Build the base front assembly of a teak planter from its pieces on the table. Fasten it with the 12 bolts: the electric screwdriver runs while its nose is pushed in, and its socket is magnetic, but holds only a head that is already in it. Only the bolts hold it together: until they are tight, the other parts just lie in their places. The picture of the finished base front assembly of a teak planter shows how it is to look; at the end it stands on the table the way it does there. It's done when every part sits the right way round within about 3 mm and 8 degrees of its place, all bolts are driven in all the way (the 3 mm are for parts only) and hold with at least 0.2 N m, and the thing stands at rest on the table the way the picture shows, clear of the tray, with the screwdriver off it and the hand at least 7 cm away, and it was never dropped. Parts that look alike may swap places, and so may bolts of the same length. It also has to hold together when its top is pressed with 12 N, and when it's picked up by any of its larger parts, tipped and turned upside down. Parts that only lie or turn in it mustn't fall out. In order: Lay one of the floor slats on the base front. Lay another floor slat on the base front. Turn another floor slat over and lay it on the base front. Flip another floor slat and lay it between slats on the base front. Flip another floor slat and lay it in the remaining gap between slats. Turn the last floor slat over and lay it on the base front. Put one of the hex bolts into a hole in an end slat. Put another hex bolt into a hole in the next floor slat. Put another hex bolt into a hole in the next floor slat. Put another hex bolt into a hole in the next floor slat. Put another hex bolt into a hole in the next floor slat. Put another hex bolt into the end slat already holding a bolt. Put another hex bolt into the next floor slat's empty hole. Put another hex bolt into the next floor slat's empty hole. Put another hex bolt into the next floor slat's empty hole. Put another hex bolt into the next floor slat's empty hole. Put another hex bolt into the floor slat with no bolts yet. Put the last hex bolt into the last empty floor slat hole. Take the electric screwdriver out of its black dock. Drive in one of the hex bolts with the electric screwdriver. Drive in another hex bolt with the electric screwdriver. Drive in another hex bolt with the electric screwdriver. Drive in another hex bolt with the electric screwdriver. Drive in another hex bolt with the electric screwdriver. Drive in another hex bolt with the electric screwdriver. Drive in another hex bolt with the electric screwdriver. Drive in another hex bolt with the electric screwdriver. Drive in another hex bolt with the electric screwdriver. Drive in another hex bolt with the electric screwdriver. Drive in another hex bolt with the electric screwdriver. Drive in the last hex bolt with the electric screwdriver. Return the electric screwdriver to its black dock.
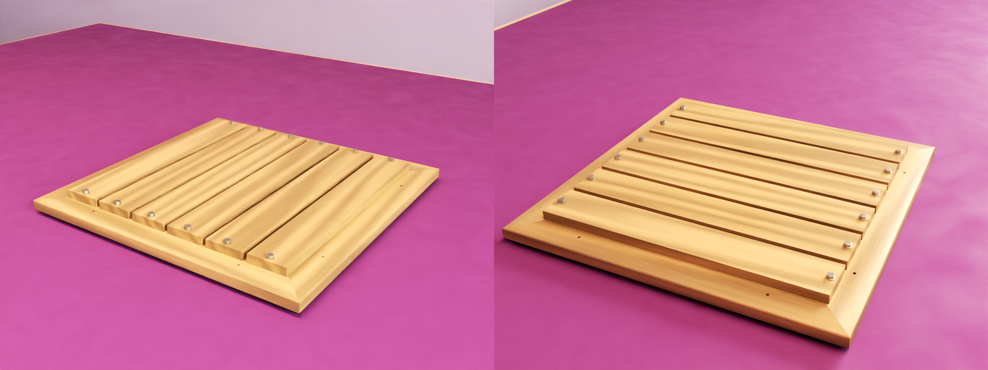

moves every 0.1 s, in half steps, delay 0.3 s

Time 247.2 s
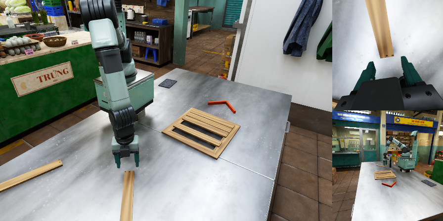C531 R466650391501600500401501490061e451516419

R500528500500502500506
R500532500
R500530500
R500526500
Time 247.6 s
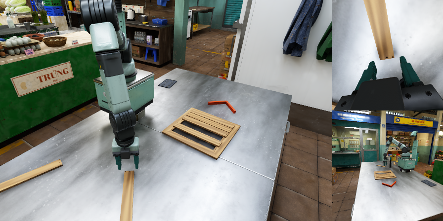C531 R466653391501600500400501490054e452518417

R500518500
R502510501
hold
R500502500
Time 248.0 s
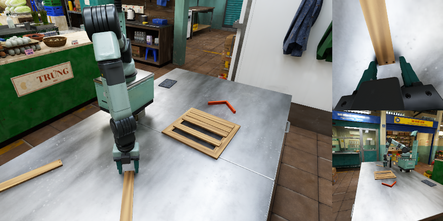C531 R466658391501600500400501491054e453523415

R500500500499500502495
hold
hold
R500500500501500498495
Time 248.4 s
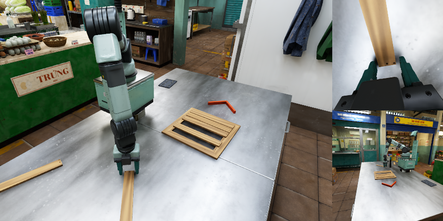C531 R466660391501600500400501491054e454524414

hold
R500500500500500500495
hold
R500500500500500500495
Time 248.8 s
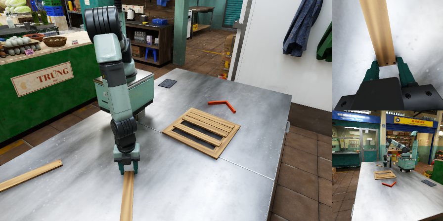C531 R467660391501600500400501491044e454524414

hold
R500500500500500500495
hold
hold
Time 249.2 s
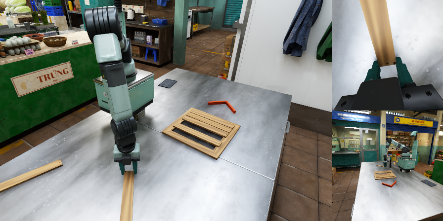C531 R467660391501600500400501490038e454524414

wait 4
R500498500
R500484500502500501500
R503466500504500501500
R513450506507498500500
R527436514510498500500e483458524
R546432528516496502500
R564436538518494503500
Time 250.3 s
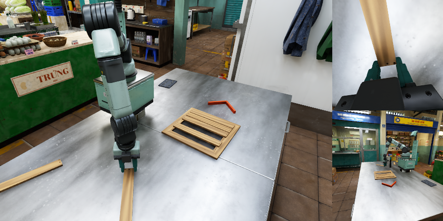C531 R467655391500600502400500490038e453521415

R574442545518494503500
R576444549520494502500
R577444550520494502500
R579446548520494502500e525488513
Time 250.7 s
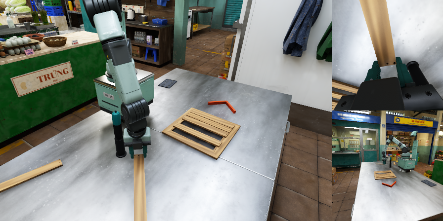C531 R478640398498599514401500487038e453513421

R581448552520494502500
R576454556519492504500
R573456564519492504500
R569460566519494504500
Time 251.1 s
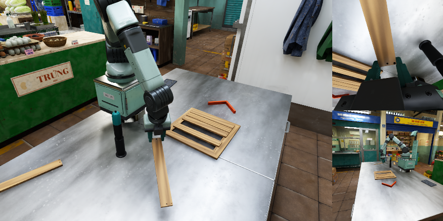C531 R493629408496596527401500483038e459508425

R565458571521494505500e530504506
R560458577522492503500
R552460579522492503500
R547462580521492505500
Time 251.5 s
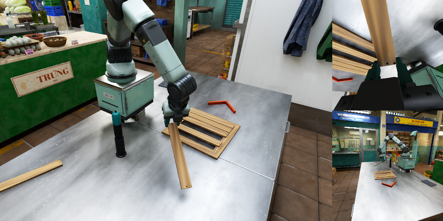C531 R511618424490590542403500477039e467507428

R545464586520492507500
R542466589520492507500
R541468595521492505500e531510508
R535472596521492505500
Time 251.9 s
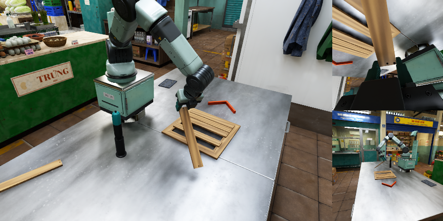C531 R522610441483582555404500471038e474508430

R533474599520494507500
R532472604520494507500
R523472602520492507500
R515472599520492509500
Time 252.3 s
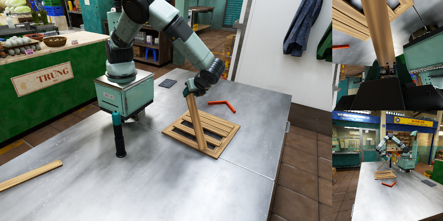C531 R531603462476571566406500465038e482509433

R513472600520492509500e532516510
R510472600520492509500
R502476604520492509500
R498478606520492509500
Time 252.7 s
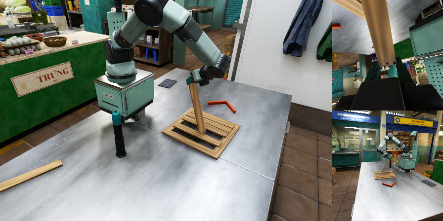C531 R535597485467559574409500460038e490511437

R493480603520492509500
R488482600520492509500
R481484599520492509500e538532512
R473486596519490511500
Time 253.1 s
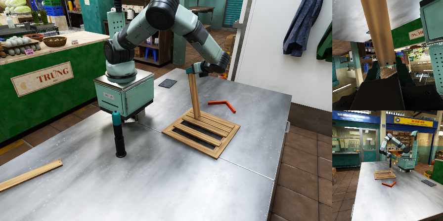C531 R536592508458545579411500454038e498515440

R463488594519490511500
R454490592519492511500
R448492591518492513500
R443494584518492513500
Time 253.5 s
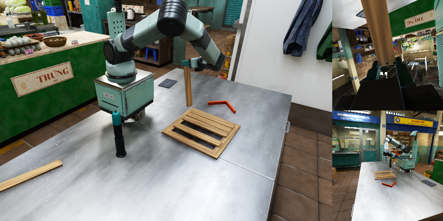C531 R532589527450531581415500448038e507521444

R439498579516492512500e536548515
R434504579516492512500
R433504580518492513500
R436504577518490516500
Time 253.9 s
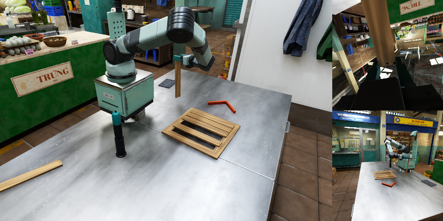C531 R518587549442512580419500441038e515528449

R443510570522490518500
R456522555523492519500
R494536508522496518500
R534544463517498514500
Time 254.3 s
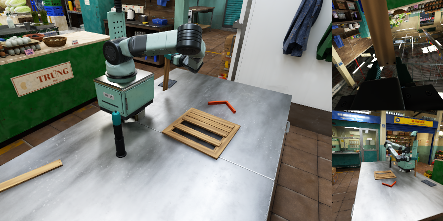C531 R504587566435494576424500435038e524542455

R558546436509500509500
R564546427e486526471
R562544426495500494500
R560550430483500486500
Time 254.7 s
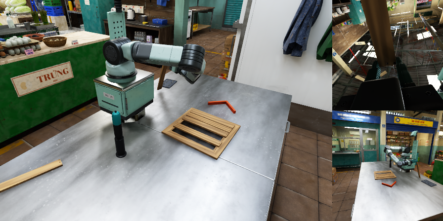C531 R506596565435476572426500433038e529562459

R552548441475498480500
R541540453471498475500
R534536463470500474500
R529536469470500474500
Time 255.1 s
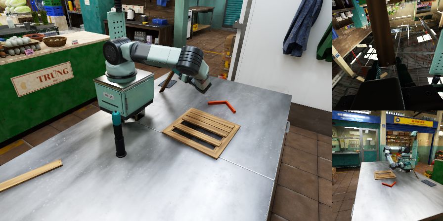C531 R519605550434484574425500434039e526563453

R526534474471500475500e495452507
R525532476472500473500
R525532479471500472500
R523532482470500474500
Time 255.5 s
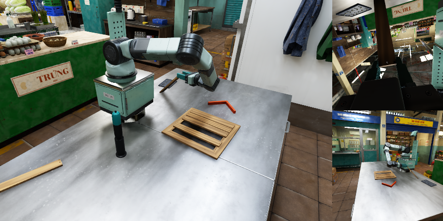C531 R526612543433509574426500433039e526551454

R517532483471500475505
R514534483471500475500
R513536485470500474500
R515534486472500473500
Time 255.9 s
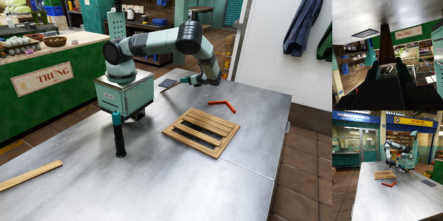C531 R531620538439540568426500433039e525541457

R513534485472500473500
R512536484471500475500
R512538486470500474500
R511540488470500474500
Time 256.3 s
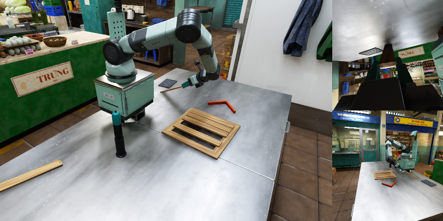C531 R534628534449565557426501433039e524531463

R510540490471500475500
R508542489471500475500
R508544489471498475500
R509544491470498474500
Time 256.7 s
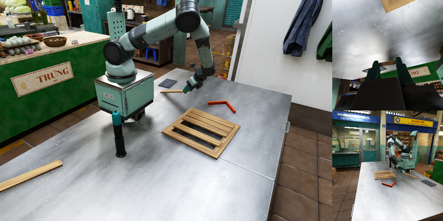C531 R537636531464584541426501433039e523522473

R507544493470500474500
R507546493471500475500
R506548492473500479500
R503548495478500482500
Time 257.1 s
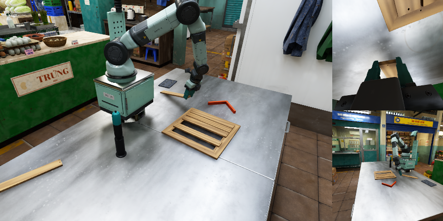C531 R539646529482596521426501433038e523517489

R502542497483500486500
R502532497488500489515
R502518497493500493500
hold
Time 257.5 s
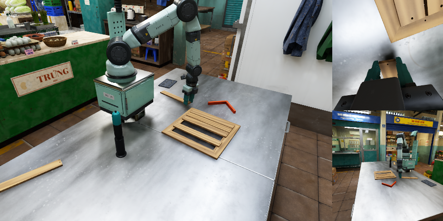C531 R540655528495600506426500433039e523519511

hold
hold
hold
hold
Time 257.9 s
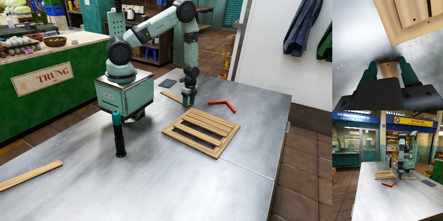C531 R540660528501600501426501433054e522522520

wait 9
R498500503500500500503
R491500509
R484498516500500500497
R482496522
R481496526500500500492
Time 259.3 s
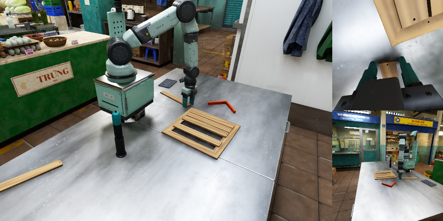C531 R540660528501600500426501433054e522522520

R480498525
R482498519
R485500514
R491500509
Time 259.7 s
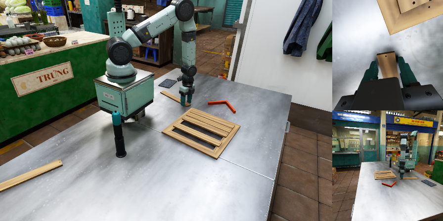C531 R536659532501600500426501433049e520521525

R498500503
hold
R500500500500500500460
R500500500499500502460
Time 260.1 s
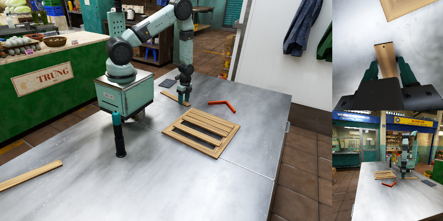C531 R533659535501600500426501433049e518520528

R500500500499500502460
R500500500500500500490
R500500500500500500490
R500500500500500500490
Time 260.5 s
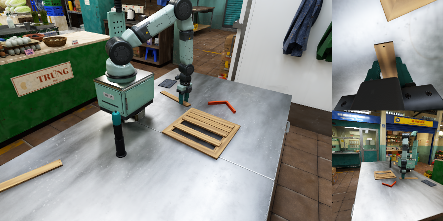C531 R533659535500600500426500433038e518520528

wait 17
R500498500
R500486500
R500470500
R503450492
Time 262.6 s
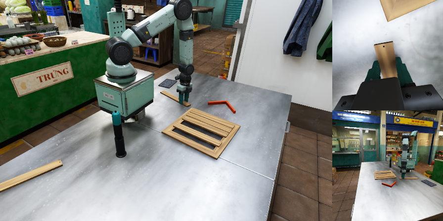C531 R533659535500600500426500433038e518520528

R507440480500498500500
R518446454500496500500
R527460428500494500500
R530476413500494500500
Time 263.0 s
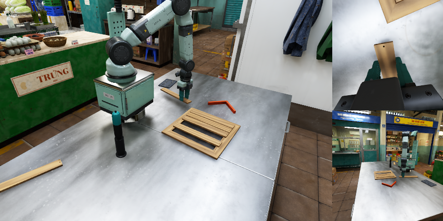C531 R534651534500600500426500433038e515515526

R532484407500496500500e511490412
R533488406500496500500
R533488406500494500500
R534494407500494500500
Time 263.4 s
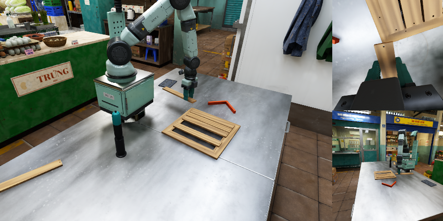C531 R539643518501600500429500430038e514507512

R534498407500494500500
R533500408500496500500
R536500405500496500500
R534498407500494500500
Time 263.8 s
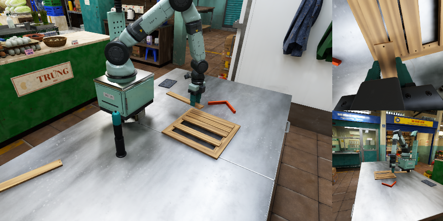C531 R547641498501600500432500427038e516507494

R534498407500494500500
R531502404500496500500
R528508402500496500500
R529512408500494500500
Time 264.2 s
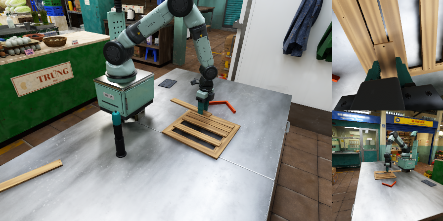C531 R554641477501600500435500424038e516510477

R529514418500494500500
R524518431498496499500
R522522445498496499500
R513524468
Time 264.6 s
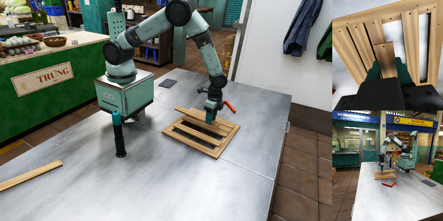C531 R561643457500600501438500421038e515516462

R505522486
R502514497
hold
hold
